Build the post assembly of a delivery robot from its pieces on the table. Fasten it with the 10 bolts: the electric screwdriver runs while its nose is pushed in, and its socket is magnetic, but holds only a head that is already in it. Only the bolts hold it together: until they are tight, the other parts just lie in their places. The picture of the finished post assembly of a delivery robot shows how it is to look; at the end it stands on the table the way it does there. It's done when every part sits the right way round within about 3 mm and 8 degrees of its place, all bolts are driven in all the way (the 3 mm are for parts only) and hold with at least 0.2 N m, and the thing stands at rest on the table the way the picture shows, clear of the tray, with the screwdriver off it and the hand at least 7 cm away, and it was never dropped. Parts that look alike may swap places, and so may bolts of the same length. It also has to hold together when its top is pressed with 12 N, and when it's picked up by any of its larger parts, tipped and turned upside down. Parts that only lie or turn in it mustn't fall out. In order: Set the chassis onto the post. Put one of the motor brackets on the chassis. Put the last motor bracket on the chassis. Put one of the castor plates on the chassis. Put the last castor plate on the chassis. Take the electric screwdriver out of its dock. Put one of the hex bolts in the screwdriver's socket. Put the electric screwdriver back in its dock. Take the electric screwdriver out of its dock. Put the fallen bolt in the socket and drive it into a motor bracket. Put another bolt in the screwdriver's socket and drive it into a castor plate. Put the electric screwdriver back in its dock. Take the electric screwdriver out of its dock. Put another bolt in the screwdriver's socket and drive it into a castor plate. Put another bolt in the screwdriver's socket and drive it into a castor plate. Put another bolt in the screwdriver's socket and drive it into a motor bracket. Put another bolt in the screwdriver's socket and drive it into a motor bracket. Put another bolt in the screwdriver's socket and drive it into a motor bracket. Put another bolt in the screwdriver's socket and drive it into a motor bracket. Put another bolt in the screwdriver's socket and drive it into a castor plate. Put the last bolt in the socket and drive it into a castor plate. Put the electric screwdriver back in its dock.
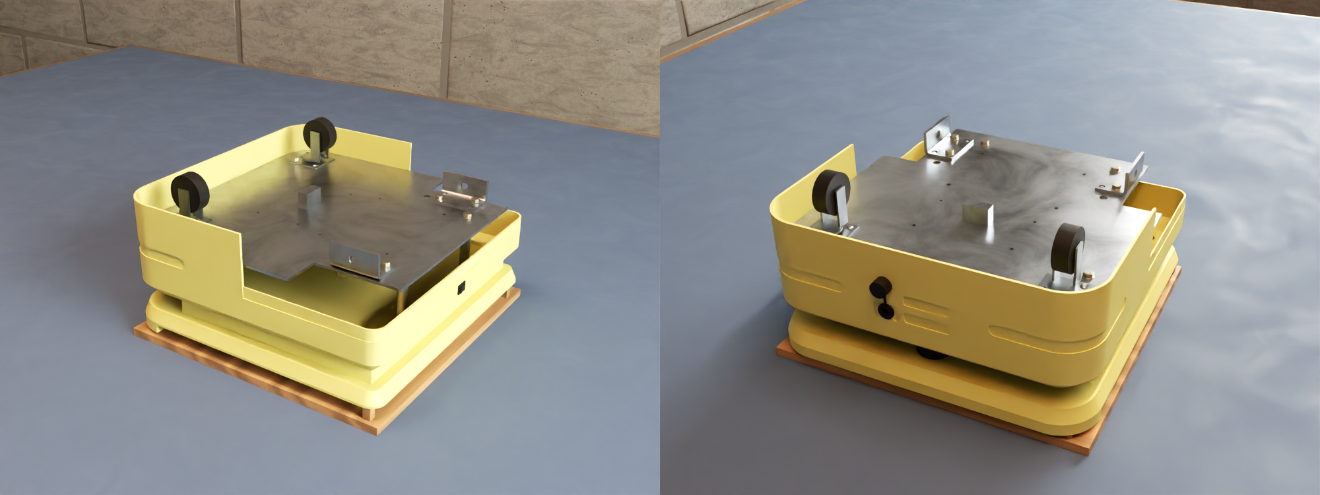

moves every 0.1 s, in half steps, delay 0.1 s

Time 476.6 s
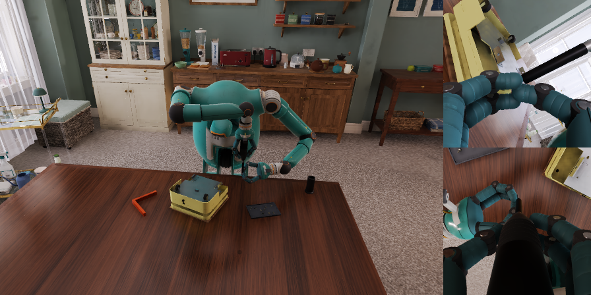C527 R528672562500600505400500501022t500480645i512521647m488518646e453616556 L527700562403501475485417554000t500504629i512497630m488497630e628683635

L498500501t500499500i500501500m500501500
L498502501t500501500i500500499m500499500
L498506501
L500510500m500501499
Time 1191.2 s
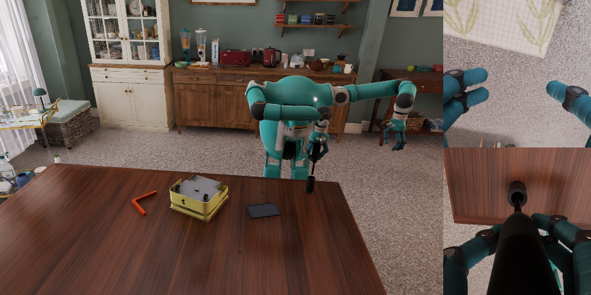C527 R620681571498600501400498499021t500481646i512522646m488516647e547624584 L712664572500600500493500600060t500539638i512462638m488462638e747607637

R500518498
R498520500
R498534500
R500548500
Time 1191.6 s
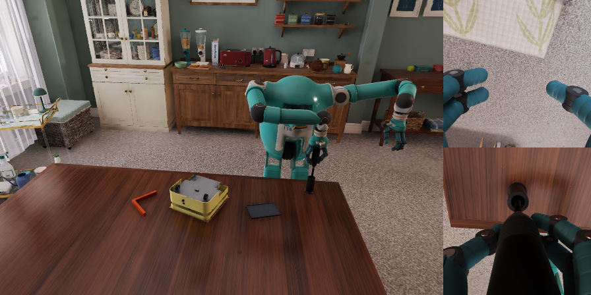C527 R620686571498600501400498499021t500481646i512522646m488516647e547627584 L712664572500600500493500600060t500539638i512462638m488462638e747607637

R500554498
R502554498
R502542500
R502530500
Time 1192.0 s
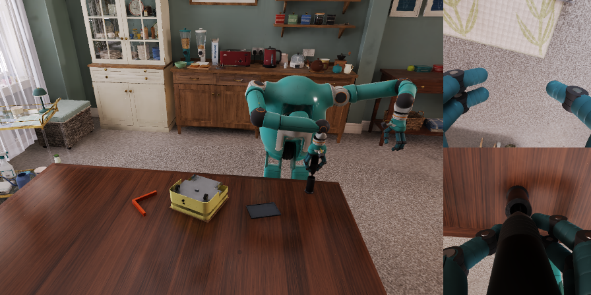C527 R620698571498600501400498499021t500481646i512522646m488516647e548633585 L712664572500600500493500600060t500539638i512462638m488462638e747607637

R500518500
R500510502
R500504500
R500500500
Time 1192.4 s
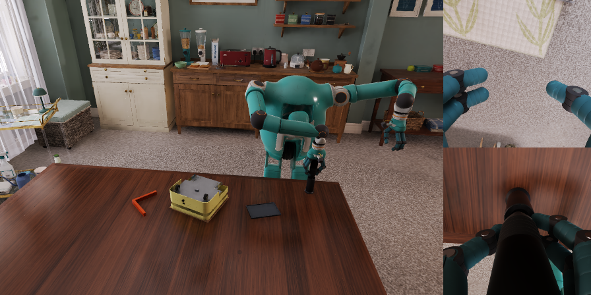C527 R620703571498600501400498499021t500481646i512522646m488516647e548636585 L712664572500600500493500600060t500539638i512462638m488462638e747607637

hold
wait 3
R500498500
R500502502
R500504502
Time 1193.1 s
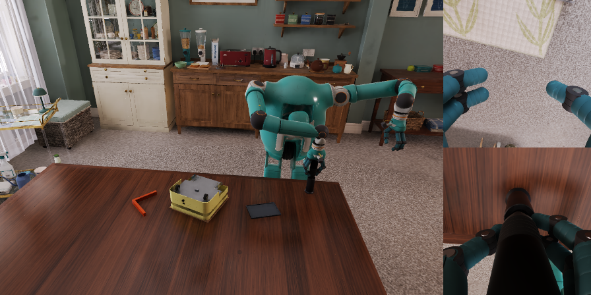C527 R620703571499600501400499499021t500481646i512522646m488516647e548636585 L712664572500600500493500600060t500539638i512462638m488462638e747607637

R500504500
R500504502
R500506502
R500506502
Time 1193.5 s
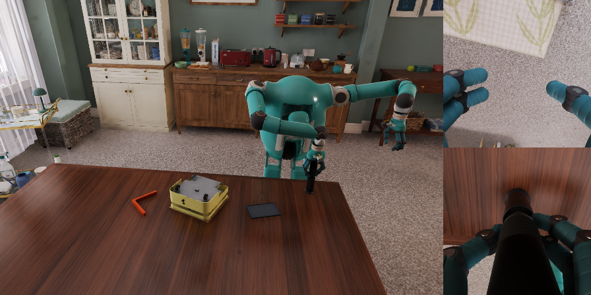C527 R620705571499600501400499499021t500481646i512522646m488516647e548637585 L711664572500600500493500600060t500539638i512462638m488462638e747607637

R502496502
Ri500469485
hold
hold
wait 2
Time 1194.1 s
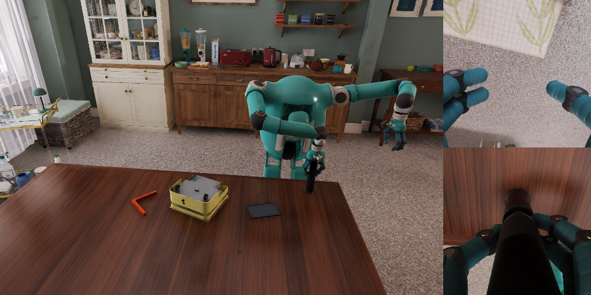C527 R620705571498600501400498499022t500481646i512523646m488516647e548637585 L712664572500600500493500600060t500539638i512462638m488462638e747607637

R502498502t500520491i500479491m500488495
Rt500505499i500495499m500497499
Rt500499500i500501500m500501500
Rt500498500i500502500m500502500
Rt500497499i500502499m500503499
Rt500495499i500503499m500506499
Rt500487499i500513499m500517499
